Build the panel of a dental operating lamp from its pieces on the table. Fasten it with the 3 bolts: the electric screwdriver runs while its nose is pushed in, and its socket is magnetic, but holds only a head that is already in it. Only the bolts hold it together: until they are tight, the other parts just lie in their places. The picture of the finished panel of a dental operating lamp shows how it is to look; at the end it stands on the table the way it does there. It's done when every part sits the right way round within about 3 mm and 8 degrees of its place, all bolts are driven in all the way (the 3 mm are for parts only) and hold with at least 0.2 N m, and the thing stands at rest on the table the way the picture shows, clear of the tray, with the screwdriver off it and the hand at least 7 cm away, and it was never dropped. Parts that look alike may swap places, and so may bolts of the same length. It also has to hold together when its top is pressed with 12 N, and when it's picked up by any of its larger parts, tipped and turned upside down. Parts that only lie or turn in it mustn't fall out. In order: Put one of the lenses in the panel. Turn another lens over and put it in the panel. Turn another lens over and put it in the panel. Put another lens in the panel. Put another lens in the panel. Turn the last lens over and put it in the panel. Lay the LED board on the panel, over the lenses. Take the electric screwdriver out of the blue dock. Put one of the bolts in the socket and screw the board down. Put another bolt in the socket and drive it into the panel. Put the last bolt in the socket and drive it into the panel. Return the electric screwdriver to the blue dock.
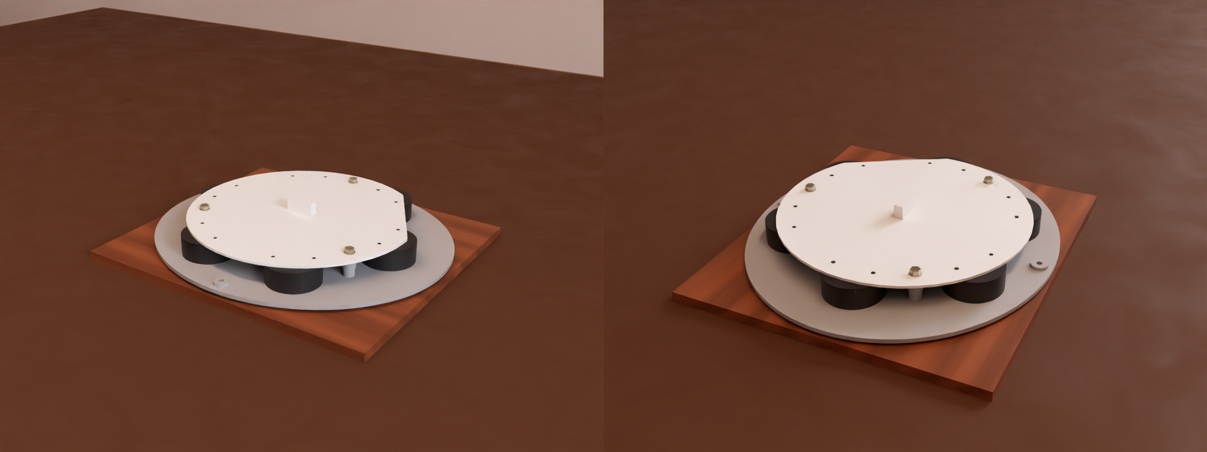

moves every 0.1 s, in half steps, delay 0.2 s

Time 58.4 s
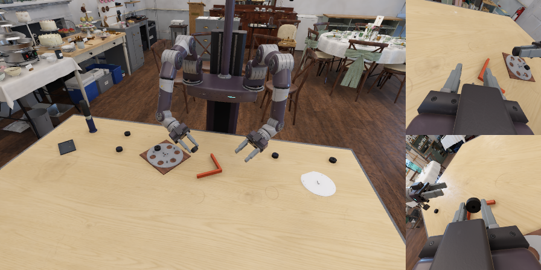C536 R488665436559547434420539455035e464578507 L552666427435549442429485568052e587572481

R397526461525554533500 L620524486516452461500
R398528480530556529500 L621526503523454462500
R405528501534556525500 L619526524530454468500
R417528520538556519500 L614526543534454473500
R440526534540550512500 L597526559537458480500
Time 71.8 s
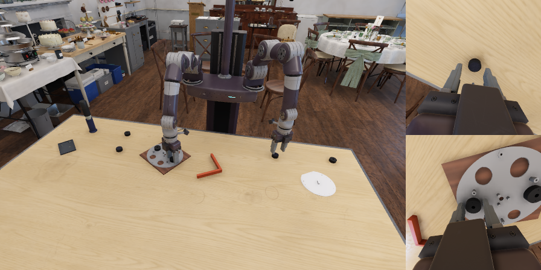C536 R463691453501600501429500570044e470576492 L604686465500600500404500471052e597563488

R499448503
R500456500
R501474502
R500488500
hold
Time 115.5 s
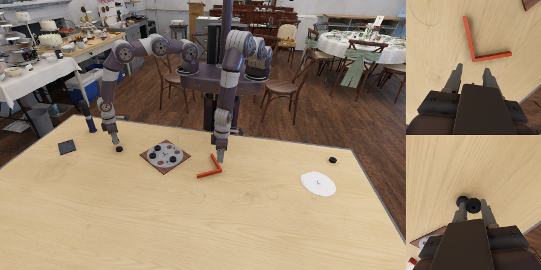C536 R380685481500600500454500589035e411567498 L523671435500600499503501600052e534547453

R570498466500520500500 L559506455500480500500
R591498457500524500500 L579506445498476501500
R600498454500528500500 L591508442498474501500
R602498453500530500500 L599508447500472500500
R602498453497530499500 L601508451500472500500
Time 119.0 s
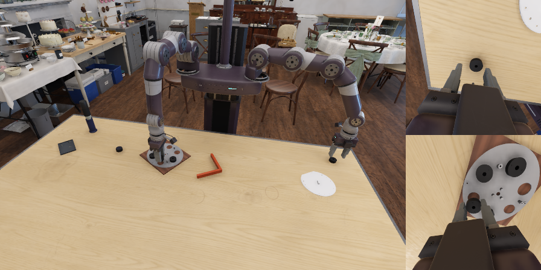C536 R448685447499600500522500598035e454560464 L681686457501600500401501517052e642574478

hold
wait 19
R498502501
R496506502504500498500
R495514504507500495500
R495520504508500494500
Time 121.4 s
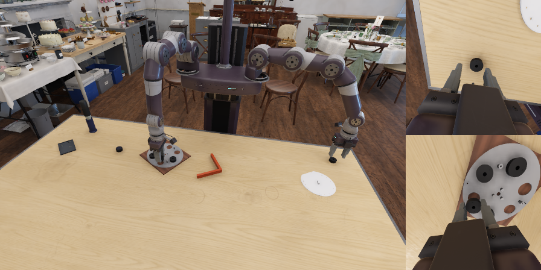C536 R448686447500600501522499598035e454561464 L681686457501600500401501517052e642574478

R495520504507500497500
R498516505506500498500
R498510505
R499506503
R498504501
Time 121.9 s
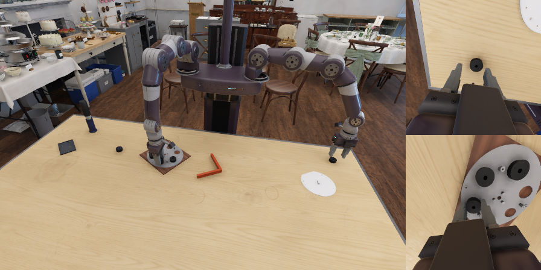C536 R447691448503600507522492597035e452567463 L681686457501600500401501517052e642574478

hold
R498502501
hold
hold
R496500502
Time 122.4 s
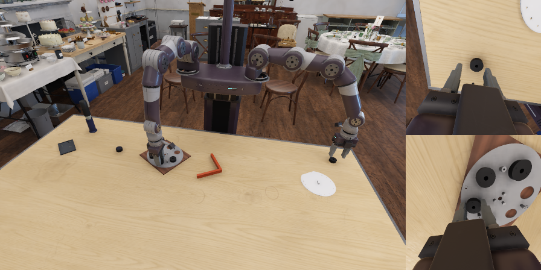C536 R447691448503600507522493597035e452568463 L681686457501600500401501517052e642574478

R496502502496500502500
R496502502493502503500
R499502503488502503500
R499502503486500504500
R497502503491500504500
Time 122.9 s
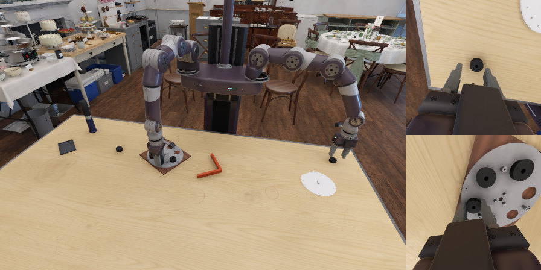C536 R447692448502600502523498597035e452567464 L681686457501600500401501517052e642574478

hold
hold
hold
hold
hold
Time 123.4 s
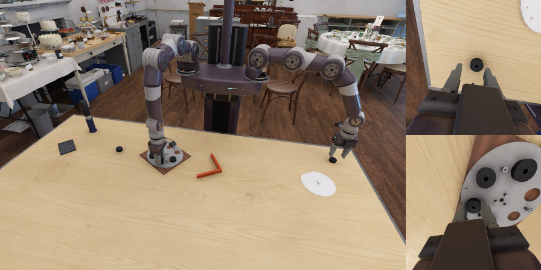C536 R447692448500600498523502597035e452566464 L681686457501600500401501517052e642574478

hold
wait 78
R499502503500500500515 L497498503500498500500
R499502503500500500509 L494500502500490500500
L492506501502480499500
L489514500502468499500
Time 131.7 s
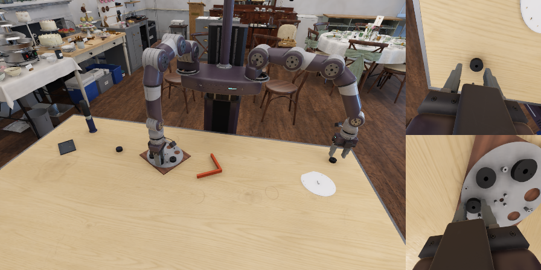C536 R447692448500600498523502597049e452567464 L681687457501600500401501516052e642574478

L487520501500462500500
L490522502500472500500
R499494503500500500504 L494520502500486500500
R496488502 L499514503
R496476502 L499508503
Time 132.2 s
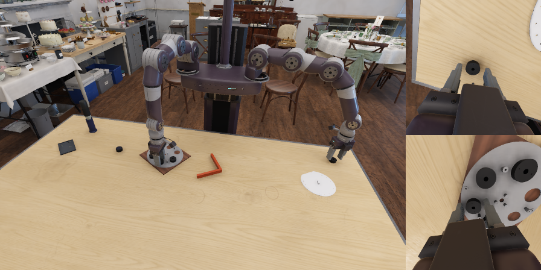C536 R447692448500600498523502597044e452566464 L678692457501600501401501490052e642579477

R498458501
R498448501 L499498503500500500475
R499458503
R499472503
hold
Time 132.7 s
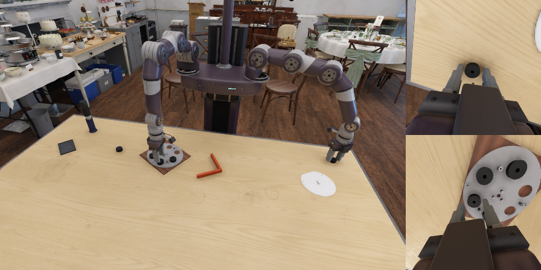C536 R447683448500600498523502597044e453557465 L678693457501600501401501489034e642580477

hold
hold
R499498503
hold
hold
R498500501500500500508 L498496501
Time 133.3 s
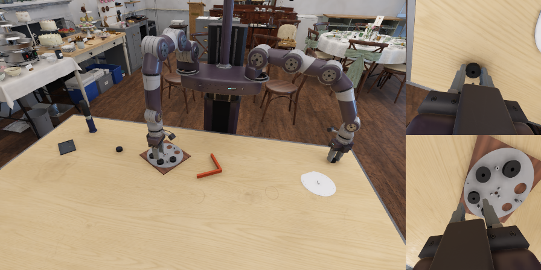C536 R447680448500600498523502597044e453556466 L678693457501600501401501489035e642580477

R491500504500496500500 L498490501
R481502510499492498500 L496480502
R458502520499486498500 L484464504500506500500
R434504530500478500500 L467454505500512500500
R419506539501470502500 L440460506500524500500
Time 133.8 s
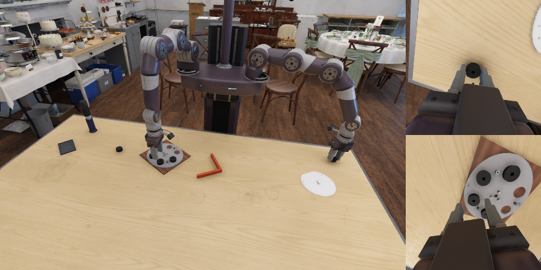C536 R443681450500600498517502599052e449556467 L677690457501600501400501490035e641575477

R409508543501466502500 L414476506501534502500
R406508544500464500500 L398490506501540502500
R406508544500464500500 L393498508499542503500
R408508543501464502500 L393500508499544503500
R407508542501466502500 L391500509501544502500e470478460
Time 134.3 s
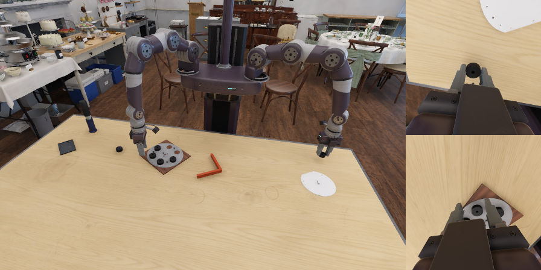C536 R420683460501600498486502599052e432559477 L655684458501600500402501521035e635561472

R405508542501466502500 L391498509501544502500
R405508542501464502500 L393500508500544500500
R411508542501466502500 L392502511500544500500
R414504538502468504500 L392498511500542500500
R433504532502476504500 L393500508501542502500
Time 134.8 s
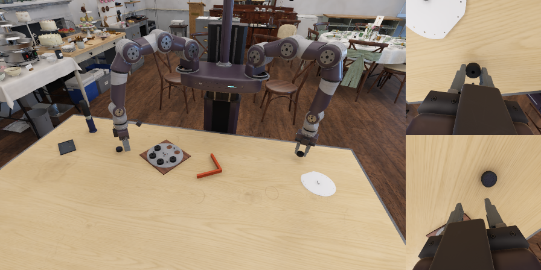C536 R395685470501600499456501590052e418565489 L627685460501600500418501558035e625557461

R459504522501484502500 L393502508499544503500
R481502510 L392502507499544503500
L392500507499544503500e406512446
L393500508499544503500
L393500508499542503500
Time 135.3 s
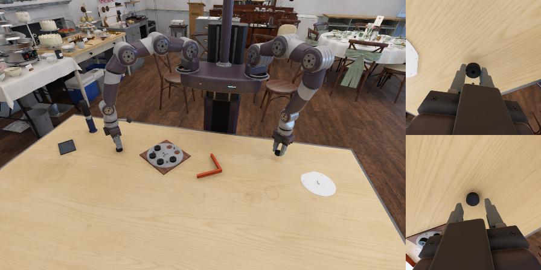C536 R385686475501600500445500583052e414569494 L601685461501600500444501583035e609559450

L393502508501542502500
R501496502 L393500508499544503500
L393500508499544503500
L395500508499544503500
L394500506502544504500
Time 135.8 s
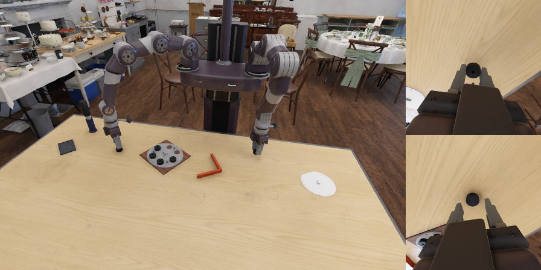C536 R385686475500600500445500583052e414568493 L572685463501600500481500598035e575561441

L392500507502544504500
L393498508502542504500
L393498508501542502500
L392498507501544502500
L392500507502544504500
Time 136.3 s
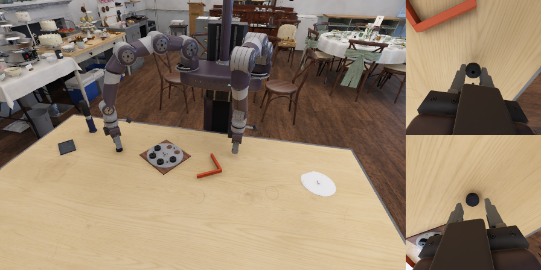C536 R385686475500600500445500583052e414568493 L540685465501600500524500597035e533559452

L394500506502544504500
L394500506501544502500
L392500507499542503500
L391498505499542503500
L408498502499536503500
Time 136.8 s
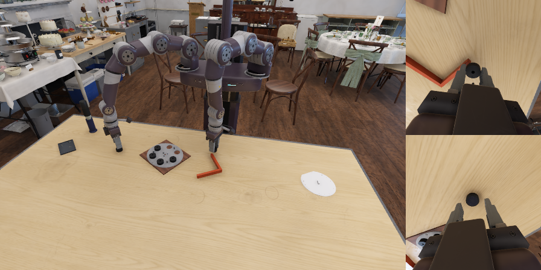C536 R385686475500600500445500583052e414568493 L512685467500600500560500580035e513558468

L434498502501528502500
L449500502501522502500
L451500503501520502500
L439498504501524502500
L418498506500534500500
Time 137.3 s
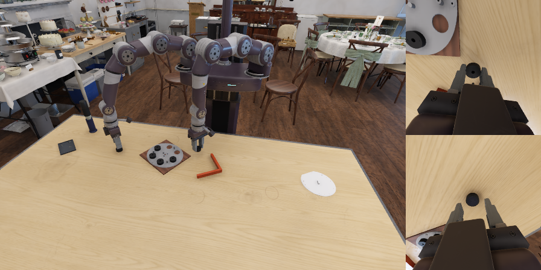C536 R385686475500600500445500583052e414568493 L493685467500600500579500561035e506559475

L403498506500540500500
L401498507499540503500
L418498506499532503500
L448498505501522502500
L473498503501512502500
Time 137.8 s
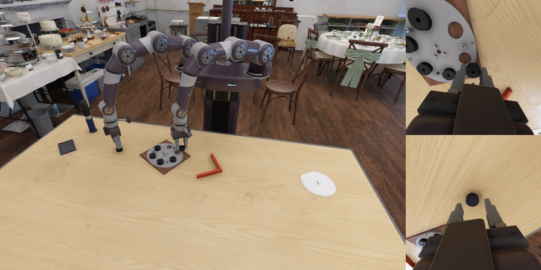C536 R385686475500600500445500583052e414568493 L470685469500600500594500533035e500566483

hold
hold
hold
hold
hold
hold
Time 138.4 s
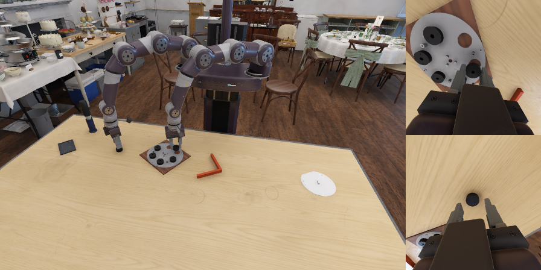C536 R385686475500600500445500583052e414568493 L466685469500600500596500528035e500568484

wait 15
L503500501499500503500
L503502501498500505500
L504508500496500506500
L506516500493498509500
L507520501492498512500
L505516502494498511500
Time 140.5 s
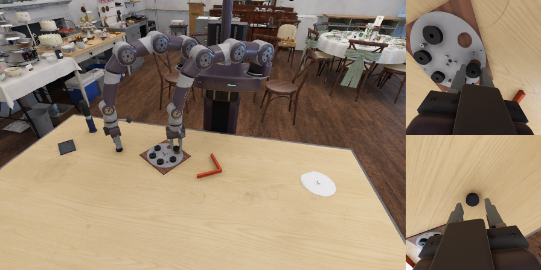C536 R385686475500600500445500583052e414568493 L466687469496600498596504528035e500568484

L503510503497500508500
L503506503
L504504500
hold
L503500501
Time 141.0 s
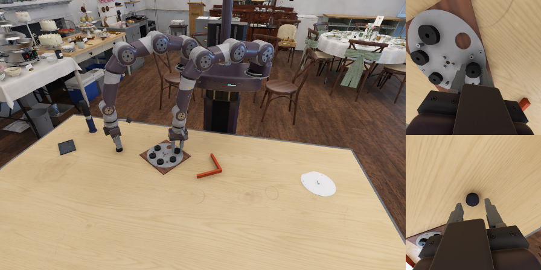C536 R385686475500600500445500583052e414568493 L467690469490599495595512529035e500570484

L503500503
hold
L505500502
hold
L504500500502500495500
L503502501506500489500
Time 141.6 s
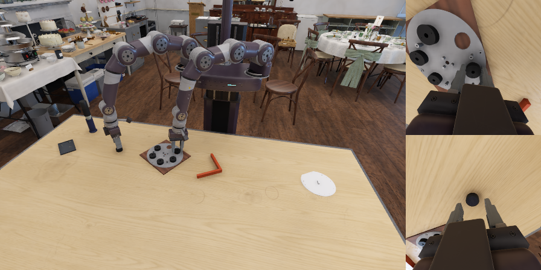C536 R385686475500600500445500583052e414568493 L467691469489599494595512528035e500570484

L503502501507498486500
L503500501504498490500
L501500502502500495500
L501498502
hold
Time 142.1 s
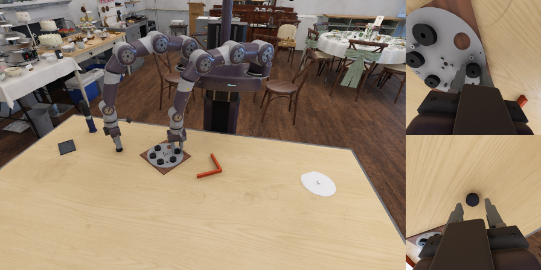C536 R385686475500600500445500583052e414568493 L467691469498600499596502530035e500573484

hold
hold
hold
hold
hold
hold
L503498501
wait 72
R503502501
R502508499 L503498501500500500514
R504518498499500503500 L503500501500500500510
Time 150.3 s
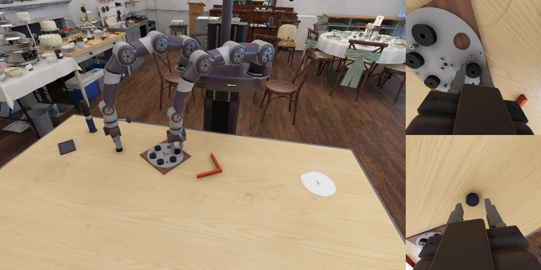C536 R385687475500600500445500583052e414568493 L467691469499600499596502529035e500573484

R504526498
R504524500
R503514501
R503506501
R503500501500500500475
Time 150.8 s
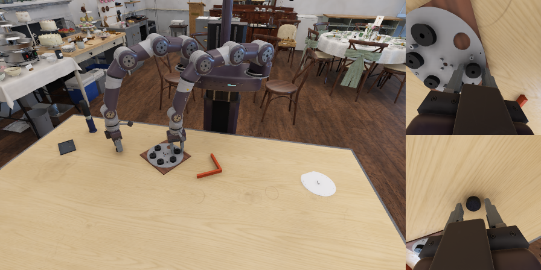C536 R385692475500600500445500583052e414573493 L467692469499600499596501529045e500574484

R503498501 L503492501
L503484501
L501468502
L501450502
L501450502
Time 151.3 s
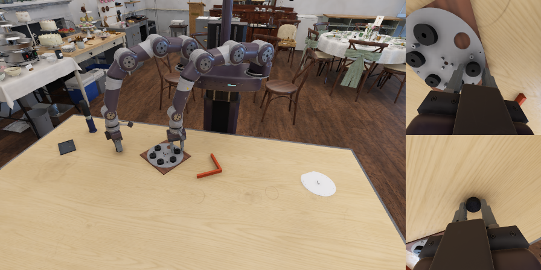C536 R385693474500600500445500583035e414574493 L467688469499600499596502529045e500570484

L503462501
L503478501
hold
hold
hold
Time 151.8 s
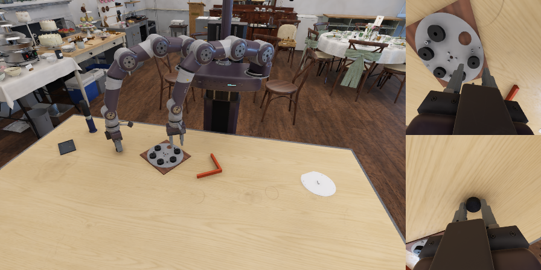C536 R385693475500600500445500583035e414574493 L467680469499600499596502529045e500563484

hold
hold
hold
L503498501
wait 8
R503494501 L503498497498498501508
R503484501 L503496486497496503500
R502470495499496503500 L502494469495490509500
R500452478495488509500 L503490440492478517500
R497446458490478517500 L507486413489470524500
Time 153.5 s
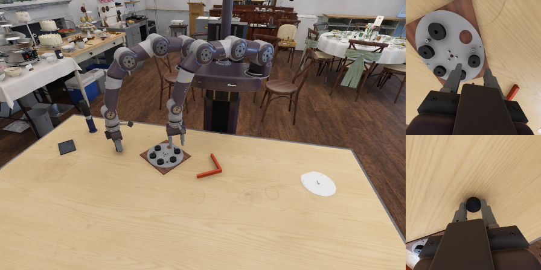C536 R385692475499600500445500583035e414573493 L467680468498600498595503531053e501562483

R495454431485464526500 L513484397486466528500
R492464410480454535500 L519482392484462529500
R497470401477452538500 L521482396484464529500
R505470398476452541500 L526482396484464529500
R520470398475452539500 L535482392484464529500
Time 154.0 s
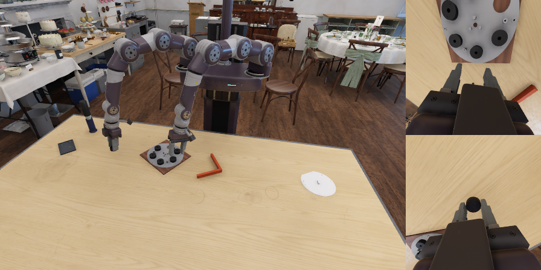C536 R384680457480597484423495564035e421562486 L470677442478596483578528555053e510559470

R536468396473452533500 L543478391483464531500
R555472399470454526500 L544478399488462540500
R570474403468456516500 L543476410493464546500
R583476413468458507500 L540476431503468553500
R591478422468458501500 L538474451513472557500
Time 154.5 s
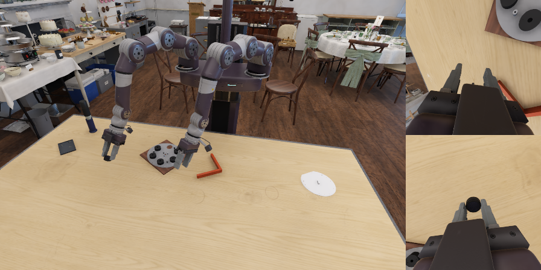C536 R392673430467581451407481530035e430562478 L479672415459583463544554572053e523560457

R602480433470458495500 L533474475523478560500
R609482443472458490500 L531476496529484559500
R613482454475460487500 L531478513537488556500
R618482465476460484500 L532478525542494554500
R620482475479460481500 L533476538548498551500
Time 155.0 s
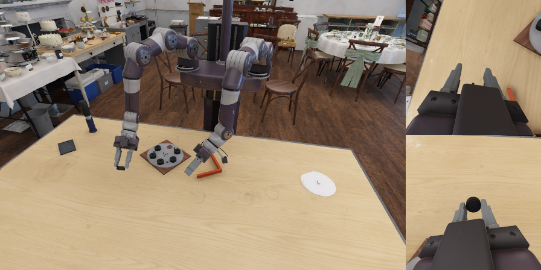C536 R418668412493564424401487498035e436565474 L488666407430561464499550587053e540565446

R622482485480460478500 L535478548553502547500
R622482496483460475500 L537480556555504542500
R625484508485460474500 L540480559556506539500
R625482519488460472500 L544480562559510536500
R622482527491460469500 L547482565560512535500
